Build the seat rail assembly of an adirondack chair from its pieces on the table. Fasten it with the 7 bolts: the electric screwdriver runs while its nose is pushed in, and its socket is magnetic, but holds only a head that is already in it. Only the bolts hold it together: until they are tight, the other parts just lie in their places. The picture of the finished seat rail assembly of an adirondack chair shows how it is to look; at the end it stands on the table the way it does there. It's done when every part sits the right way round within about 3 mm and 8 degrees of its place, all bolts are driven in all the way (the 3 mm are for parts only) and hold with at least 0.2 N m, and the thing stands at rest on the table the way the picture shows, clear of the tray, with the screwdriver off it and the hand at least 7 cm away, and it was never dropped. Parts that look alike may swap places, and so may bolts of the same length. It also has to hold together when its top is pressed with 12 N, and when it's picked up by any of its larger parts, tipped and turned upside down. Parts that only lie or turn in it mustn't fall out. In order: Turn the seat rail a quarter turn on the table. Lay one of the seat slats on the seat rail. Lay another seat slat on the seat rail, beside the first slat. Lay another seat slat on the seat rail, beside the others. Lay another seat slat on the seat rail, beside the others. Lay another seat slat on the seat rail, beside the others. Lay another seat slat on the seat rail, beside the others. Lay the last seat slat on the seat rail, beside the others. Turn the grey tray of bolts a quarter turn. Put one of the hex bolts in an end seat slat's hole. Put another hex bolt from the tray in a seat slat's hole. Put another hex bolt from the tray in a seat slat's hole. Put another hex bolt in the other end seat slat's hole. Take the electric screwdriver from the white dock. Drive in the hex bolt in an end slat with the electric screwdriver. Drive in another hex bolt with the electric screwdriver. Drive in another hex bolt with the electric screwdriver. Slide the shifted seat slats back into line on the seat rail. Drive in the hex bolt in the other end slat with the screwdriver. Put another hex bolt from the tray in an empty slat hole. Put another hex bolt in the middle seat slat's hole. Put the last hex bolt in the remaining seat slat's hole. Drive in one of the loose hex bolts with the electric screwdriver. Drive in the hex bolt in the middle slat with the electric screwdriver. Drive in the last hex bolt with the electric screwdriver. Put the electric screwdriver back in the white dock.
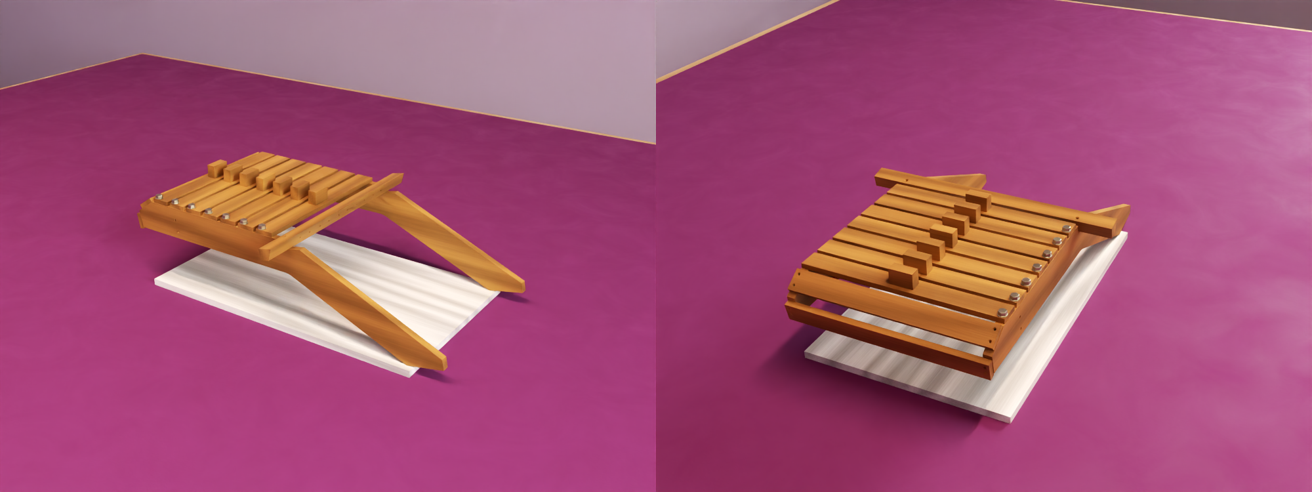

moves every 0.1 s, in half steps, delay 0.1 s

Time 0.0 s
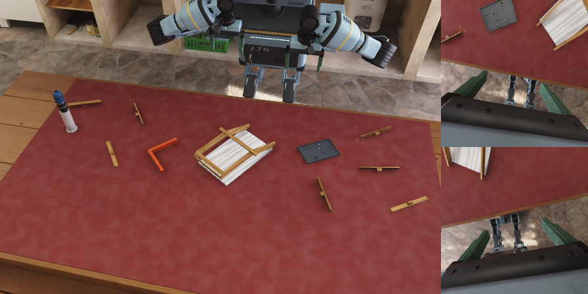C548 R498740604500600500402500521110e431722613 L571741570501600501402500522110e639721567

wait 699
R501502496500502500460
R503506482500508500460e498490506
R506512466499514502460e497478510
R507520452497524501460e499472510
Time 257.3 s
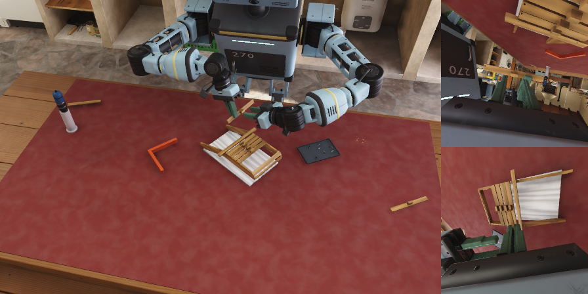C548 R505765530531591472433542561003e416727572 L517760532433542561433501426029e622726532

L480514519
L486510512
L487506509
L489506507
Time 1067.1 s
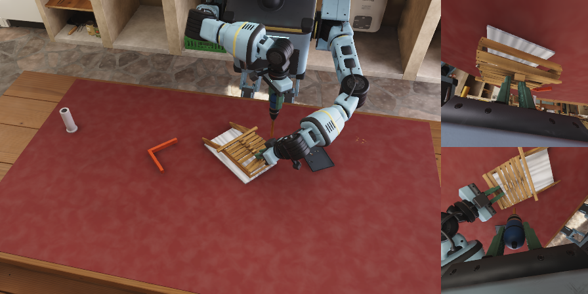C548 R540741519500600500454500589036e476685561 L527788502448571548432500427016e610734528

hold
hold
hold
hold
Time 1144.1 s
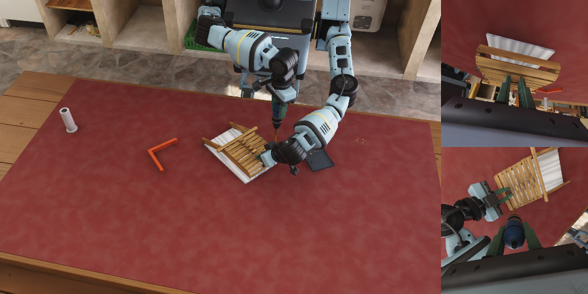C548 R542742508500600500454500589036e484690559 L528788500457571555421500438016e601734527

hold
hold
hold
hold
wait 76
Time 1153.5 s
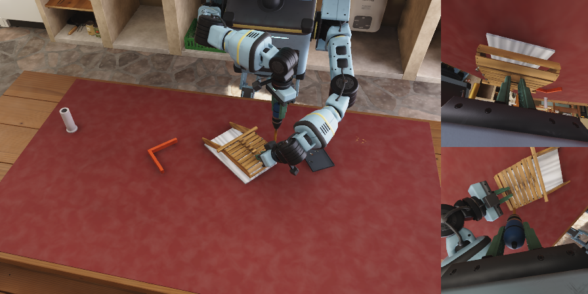C548 R542742509500600500454500589036e484690559 L528788500457571555421500438016e601734527

R500498500 L502516501
hold
hold
hold
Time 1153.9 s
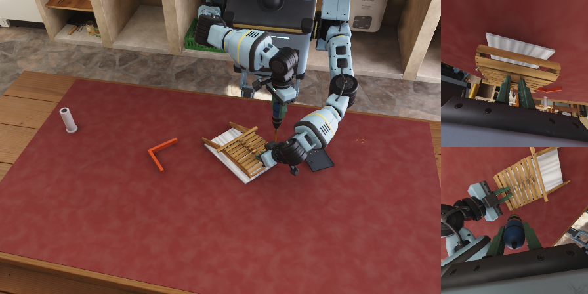C548 R542742509500600500454500589036e484690559 L528788500456571556421500438016e601734528

hold
hold
hold
hold
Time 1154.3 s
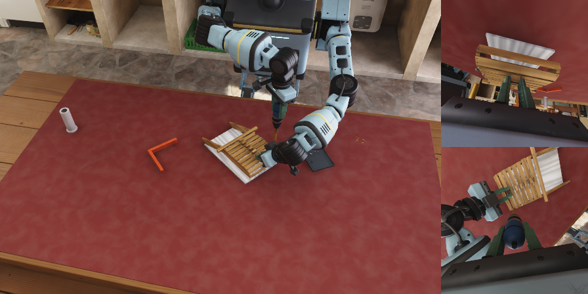C548 R542742509500600500454500589036e484690559 L528788500456571556421500438016e601734528

hold
hold
hold
hold
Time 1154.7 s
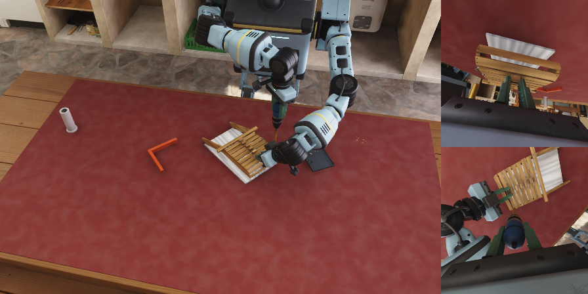C548 R542742509500600500454500589036e484690559 L528788500456571556421500438016e601734528

hold
hold
hold
hold
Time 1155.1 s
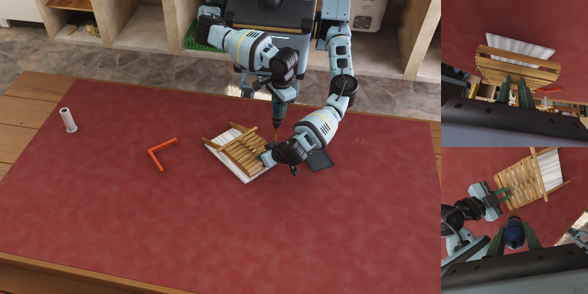C548 R542742509500600500454500589036e484690559 L528788500456571556421500438016e601734528

hold
hold
hold
hold
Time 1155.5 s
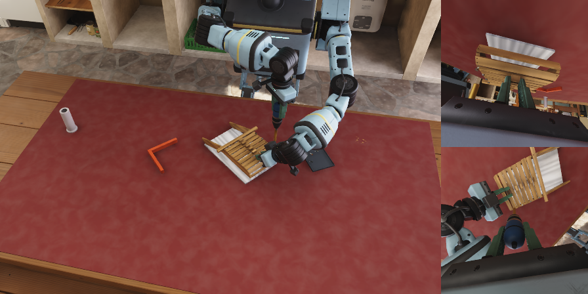C548 R542742509500600500454500589036e484690559 L528788500456571556421500438016e601734528

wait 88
R501500498
R506506502
R511514504
R511520504
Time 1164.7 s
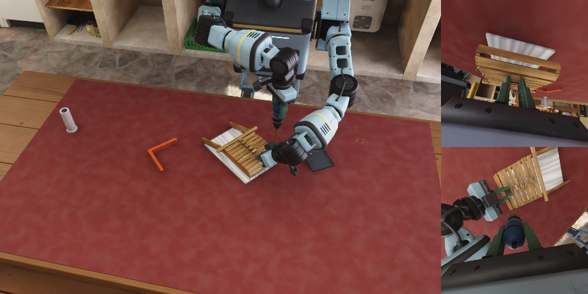C548 R543743509500600500454500589036e484690559 L528788500456571556421500438016e601734528

R508520500
R503514499e503500499
R501510498
R501508498
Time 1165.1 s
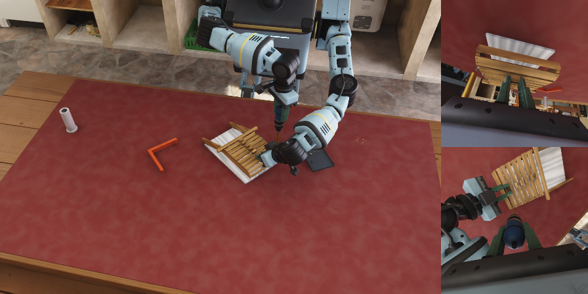C548 R544747510500600500454500589036e485691558 L528788500456571556421500438016e600734528

R501508498
hold
R499500497
hold
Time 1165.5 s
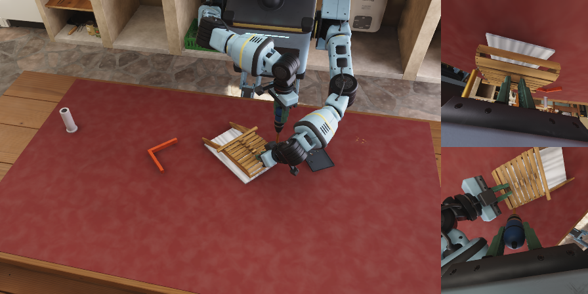C548 R545748509500600500454500589036e485691558 L528788500456571556421500438016e600734528

R497502497
R499506497
R499512497
R501512498
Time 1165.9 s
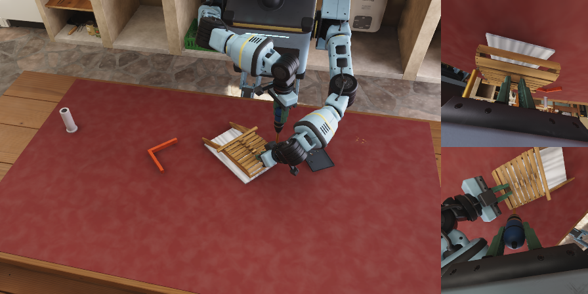C548 R544748509500600500454500589036e485692558 L528788500456571556421500438016e600734528

hold
R500508500
R499508502
R501510503
